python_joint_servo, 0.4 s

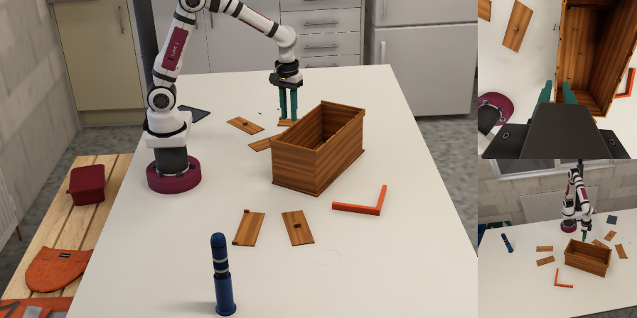R joints -6 18 107 -17 64 -68, 366 42 185, 0 0 -100, 84 -54 0, 22. Camera 363 -1603 975, -8 87 -49, 100 5 -8
arm.servo_j([-0.113, 0.315, 1.873, -0.301, 1.113, -1.191])
arm.gripper.move(0.022)

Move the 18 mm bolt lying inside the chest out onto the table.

arm.servo_j([-0.101, 0.328, 1.836, -0.326, 1.173, -1.031])
arm.gripper.move(0.016)
